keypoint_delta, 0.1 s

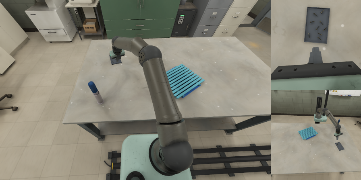R -159 601 744, -17 92 34, 89 0 45, 0. Base. Camera 670, 0 82 57, 100 0 0

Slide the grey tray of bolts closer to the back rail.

R485510524490494506489494509 B500500500
